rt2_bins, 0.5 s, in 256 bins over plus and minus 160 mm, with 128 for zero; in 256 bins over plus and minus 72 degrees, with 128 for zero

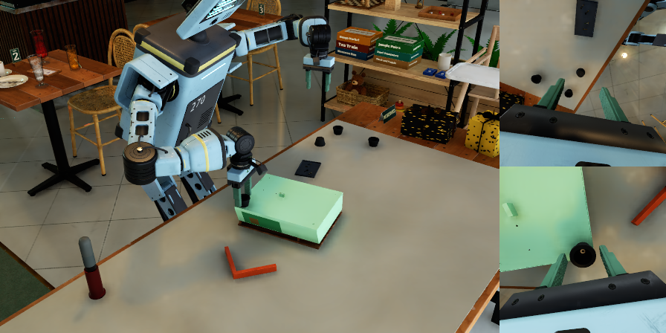R 407 -290 118, 0 0 -100, 0 -100 0, 60. L 447 292 289, -1 0 -100, -100 0 1, 66. Base. Camera 1085 -1531 1060, -40 76 -51, 90 44 -4

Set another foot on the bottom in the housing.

0 129 129 196 128 128 128 115 126 150 67 128 128 128 103 128 128 128
